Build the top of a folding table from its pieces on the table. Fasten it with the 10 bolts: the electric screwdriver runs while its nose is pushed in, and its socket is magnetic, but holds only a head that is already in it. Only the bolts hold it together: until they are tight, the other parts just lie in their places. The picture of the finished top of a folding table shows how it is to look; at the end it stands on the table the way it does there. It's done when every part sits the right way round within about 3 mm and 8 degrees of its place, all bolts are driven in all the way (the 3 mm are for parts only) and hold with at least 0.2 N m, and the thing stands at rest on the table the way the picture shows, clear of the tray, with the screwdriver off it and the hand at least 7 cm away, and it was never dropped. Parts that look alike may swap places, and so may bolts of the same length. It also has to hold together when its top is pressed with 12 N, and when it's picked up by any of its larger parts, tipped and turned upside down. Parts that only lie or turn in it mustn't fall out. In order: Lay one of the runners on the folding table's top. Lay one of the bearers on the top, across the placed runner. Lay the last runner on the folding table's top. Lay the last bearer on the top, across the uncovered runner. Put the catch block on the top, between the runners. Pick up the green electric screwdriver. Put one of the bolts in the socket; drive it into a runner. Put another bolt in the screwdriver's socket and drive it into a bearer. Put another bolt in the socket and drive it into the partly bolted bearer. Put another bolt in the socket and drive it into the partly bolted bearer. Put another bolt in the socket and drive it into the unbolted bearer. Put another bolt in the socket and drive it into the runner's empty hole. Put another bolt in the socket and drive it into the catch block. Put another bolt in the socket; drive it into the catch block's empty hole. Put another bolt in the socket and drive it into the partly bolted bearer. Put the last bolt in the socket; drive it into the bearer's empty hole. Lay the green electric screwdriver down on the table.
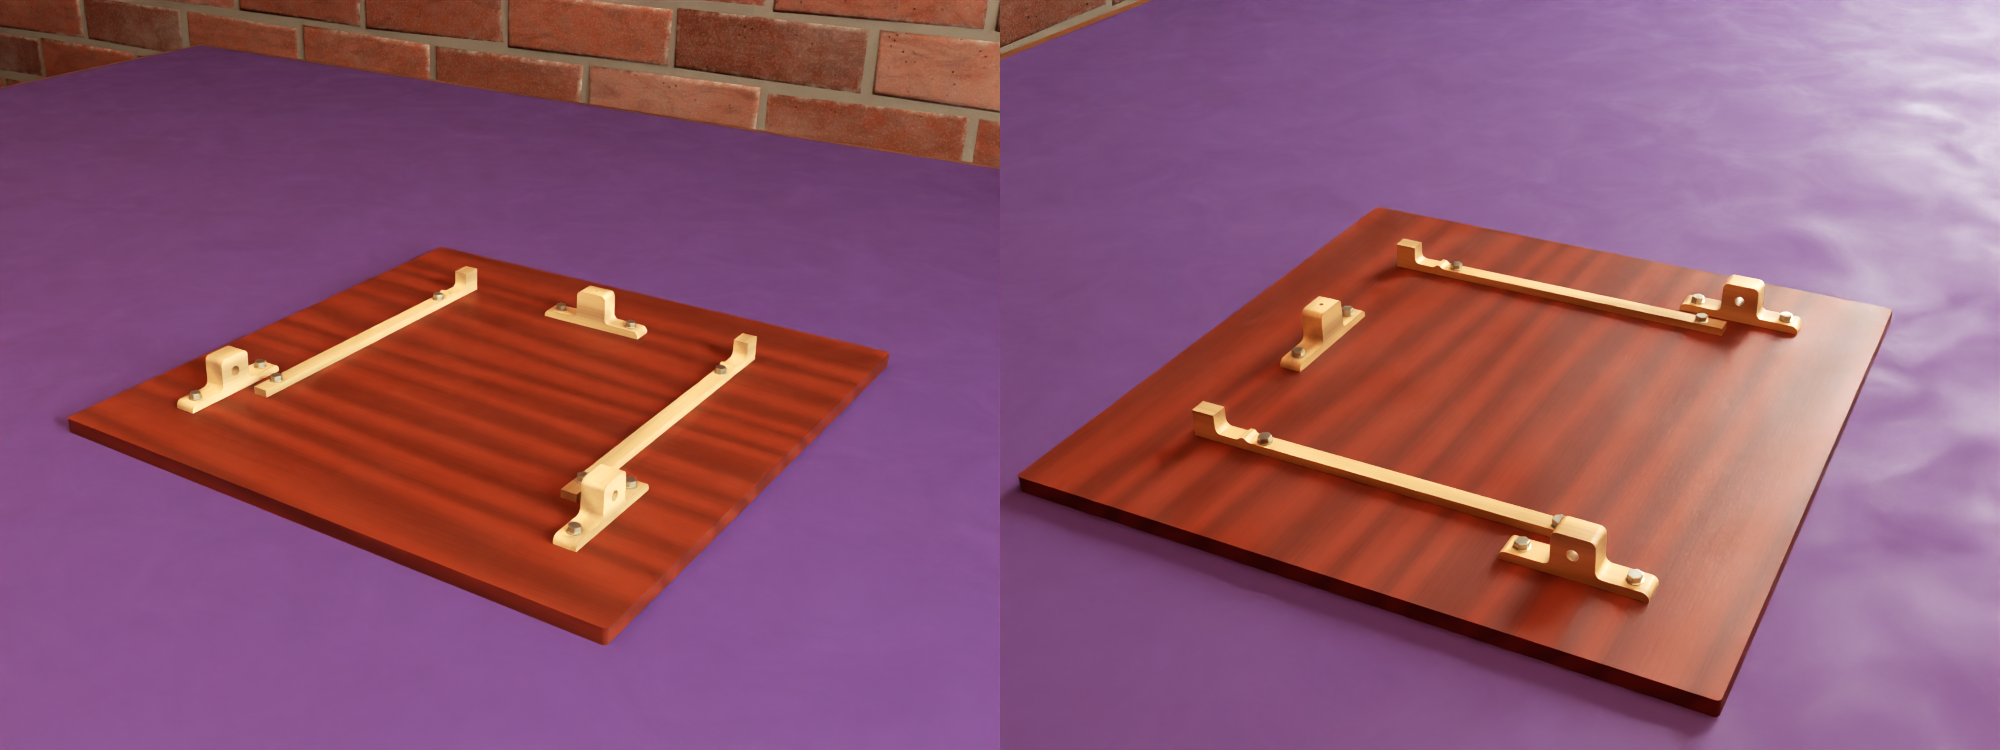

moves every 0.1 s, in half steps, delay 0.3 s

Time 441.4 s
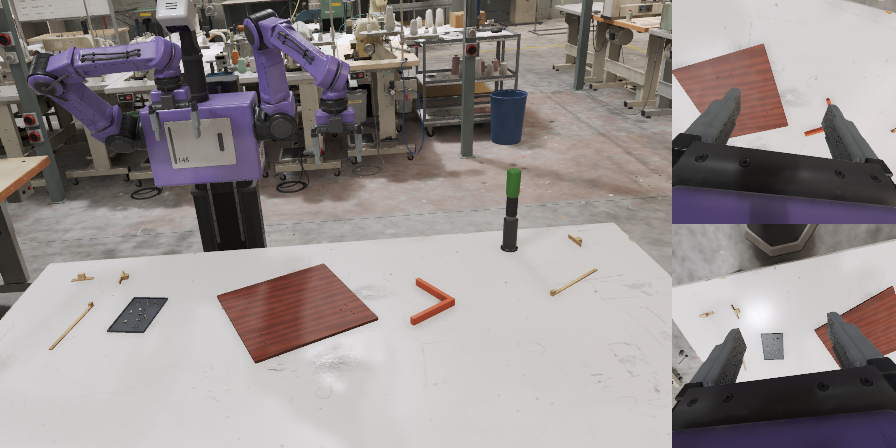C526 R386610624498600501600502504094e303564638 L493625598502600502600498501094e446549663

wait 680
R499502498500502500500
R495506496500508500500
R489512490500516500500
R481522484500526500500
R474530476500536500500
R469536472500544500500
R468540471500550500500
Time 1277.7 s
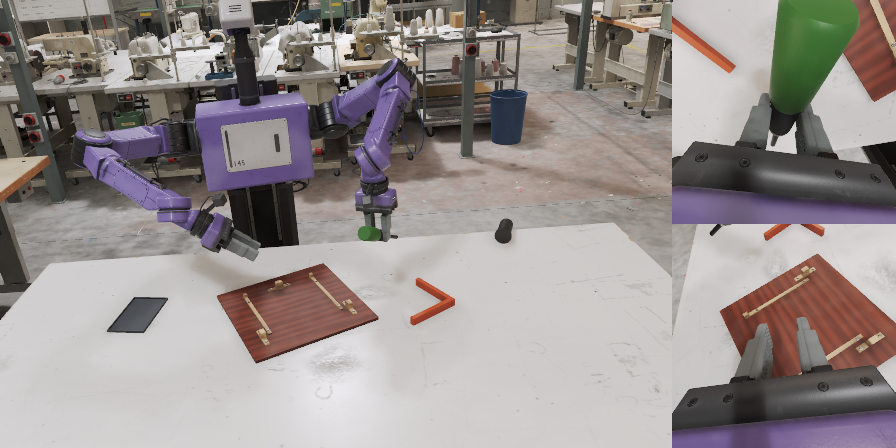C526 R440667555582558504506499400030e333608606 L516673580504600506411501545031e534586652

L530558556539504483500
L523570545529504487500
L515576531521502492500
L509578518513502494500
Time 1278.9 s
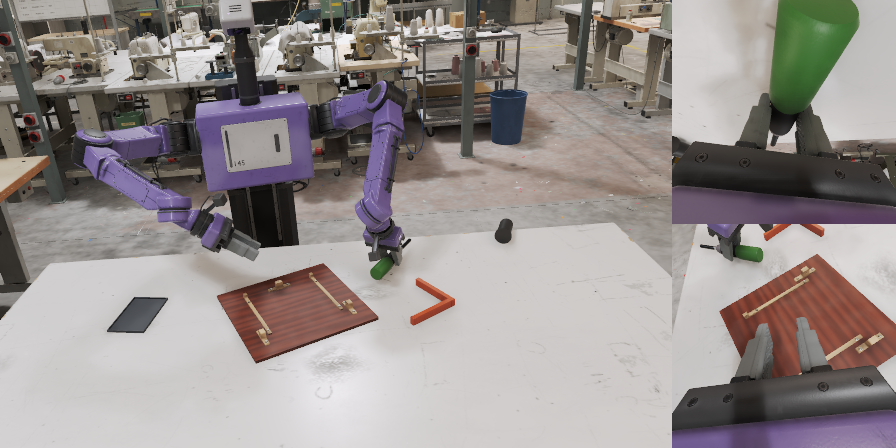C526 R440667555581558504506499400030e333608606 L524699594519590539412498548031e527598639

L498498501
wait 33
L500500500
L500504500
L500510500
L498512501e491506494
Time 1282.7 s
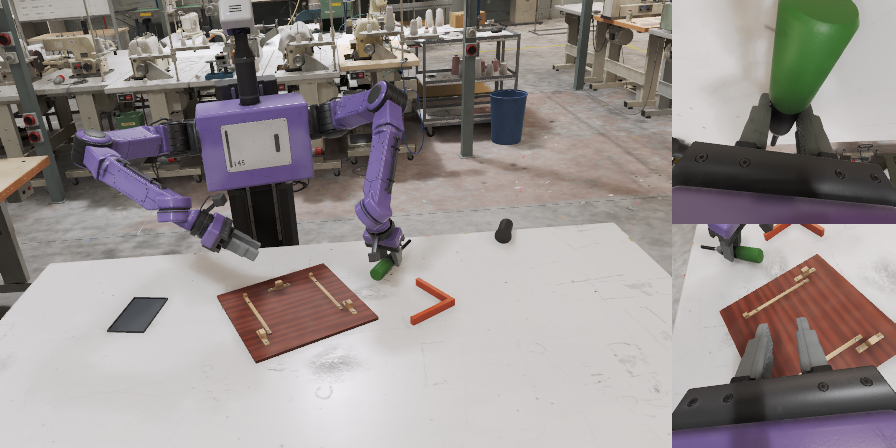C526 R440667555582558504506499400030e333608606 L524699595519590539412498548031e527598639

L498510501
hold
hold
hold
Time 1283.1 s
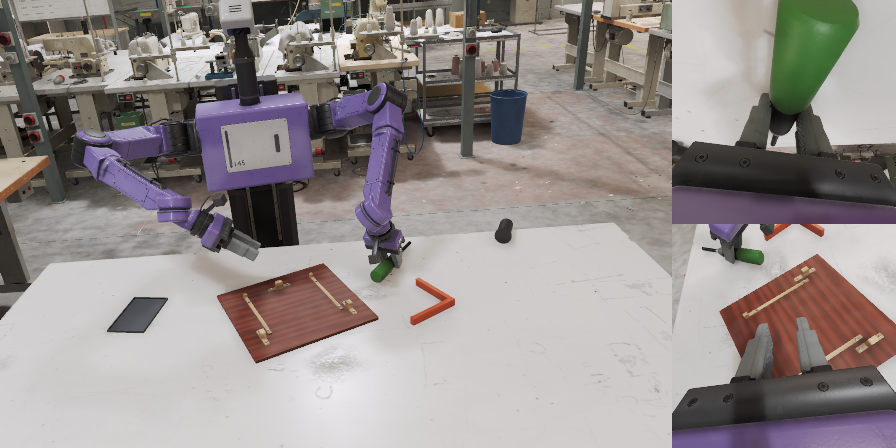C526 R440667555581558504506499400030e333608606 L524701595519590539412498548031e526599638

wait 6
L500500500500500500529
hold
hold
hold
hold
hold
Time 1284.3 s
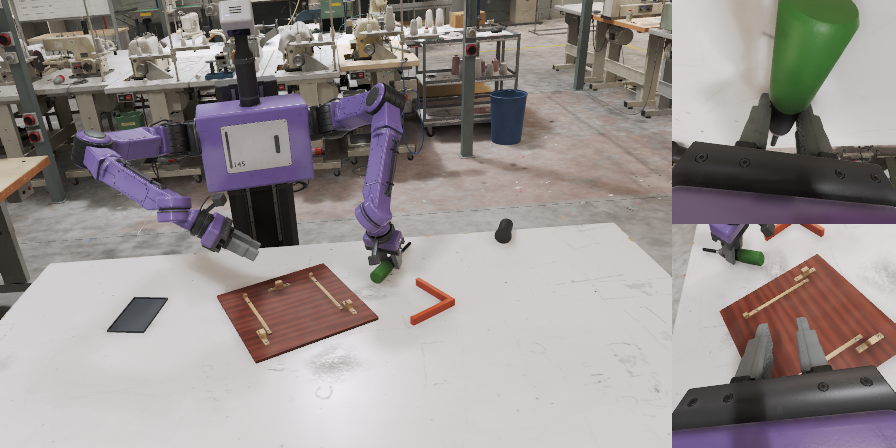C526 R440666556582558504506499400030e333608606 L524701595520590539412498548031e526599638

hold
hold
L500492500
L500476500
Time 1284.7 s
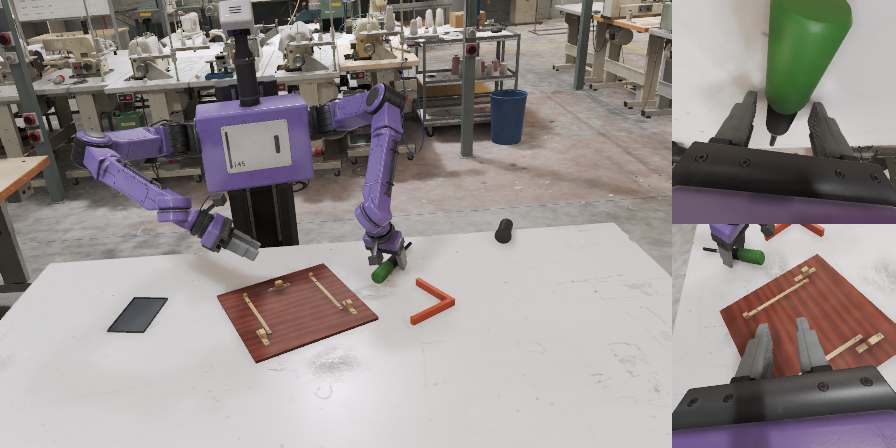C526 R440666556582558504506499400030e333608606 L524701595520590539412498548060e526599638

L502450499
L502420499
L500398500
L497392499
L497404499
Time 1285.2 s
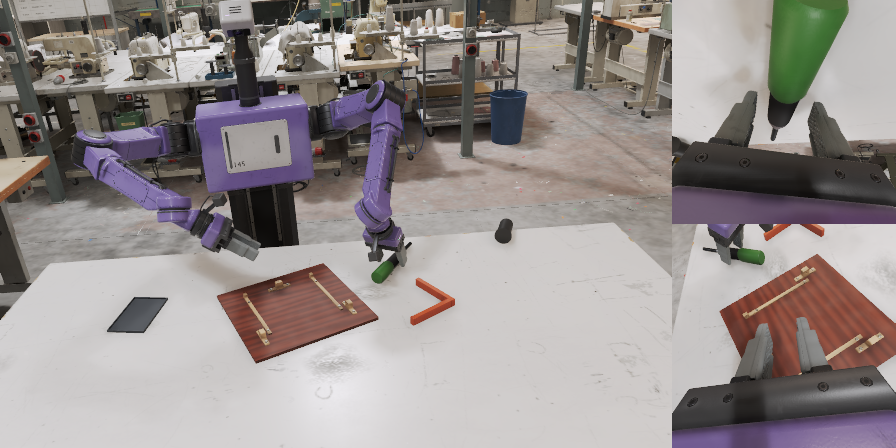C526 R440667555582558504506499400030e333608606 L524693594520590539413498548060e526596640

L498424501
L500450500
L501472502
hold
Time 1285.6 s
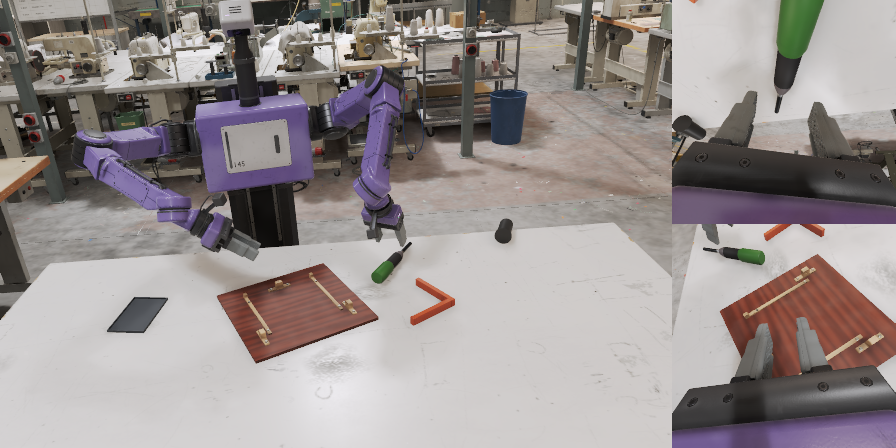C526 R440666556582558504506499400030e333608606 L524680594520590538412498548060e526588644

hold
L500498500
hold
hold
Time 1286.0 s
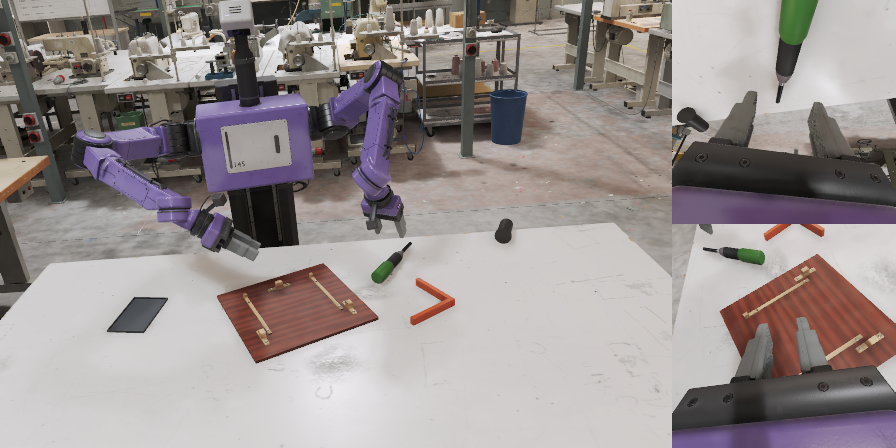C526 R440666556582558504506499400030e333608606 L524676594520590539412498548060e526586646

hold
hold
hold
hold
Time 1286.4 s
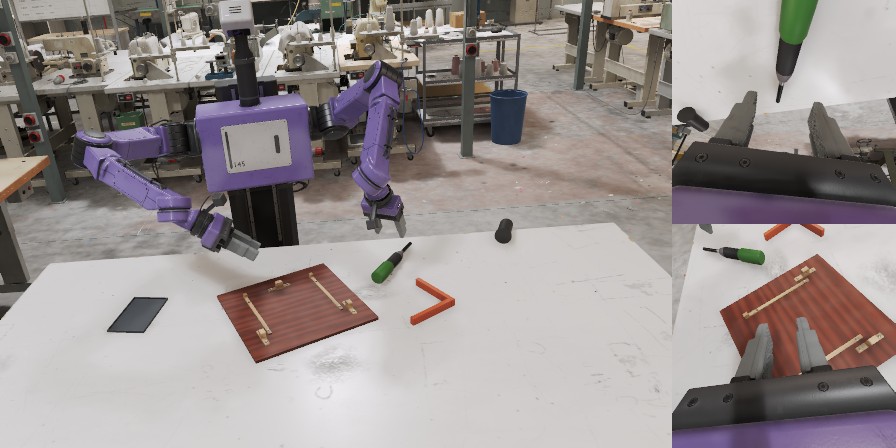C526 R440666556582558504506499400030e333608606 L524676594520590539412498548060e525586645

hold
hold
hold
hold
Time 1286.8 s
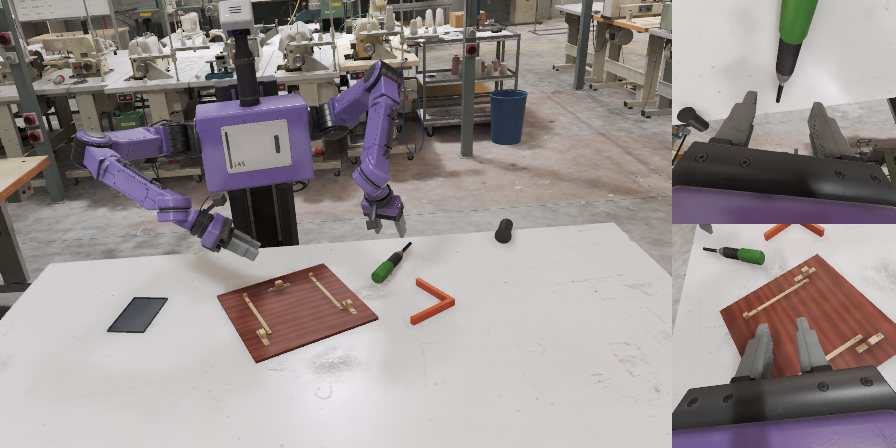C526 R440666556582558504506499400030e333608606 L524676594520590539412498548060e525586645

done
